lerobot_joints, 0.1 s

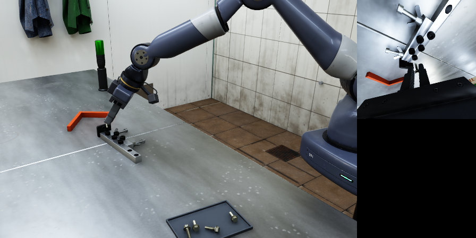R joints 32 58 58 7 32 -9, 660 -359 836, 47 -22 -85, 46 89 3, 14. Torso joints 430. Base. Camera 814 557 1218, -35 -85 -39, -92 38 0
{"j1.pos": 32.1, "j2.pos": 58.1, "j3.pos": 58.1, "j4.pos": 6.9, "j5.pos": 32.5, "j6.pos": -9.0, "grip.pos": 12, "t1.pos": 430.0, "forward.pos": 0.0, "left.pos": 0.0, "turn_left.pos": 0.0}

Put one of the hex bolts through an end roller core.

{"j1.pos": 32.2, "j2.pos": 58.8, "j3.pos": 58.3, "j4.pos": 7.7, "j5.pos": 31.2, "j6.pos": -10.2, "grip.pos": 0, "t1.pos": 430.0, "forward.pos": -0.1, "left.pos": 0.2, "turn_left.pos": 0.0}
